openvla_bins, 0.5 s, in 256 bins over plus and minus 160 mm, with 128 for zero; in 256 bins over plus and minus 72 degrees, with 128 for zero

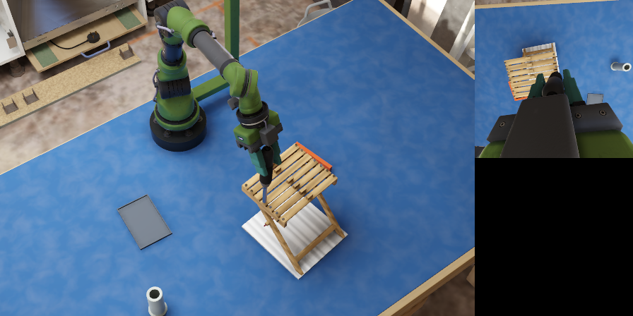R 69 14 1506, 26 77 59, -73 56 -40, 34. Camera 1605, 0 -59 -81

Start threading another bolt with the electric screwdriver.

134 137 126 134 124 131 1
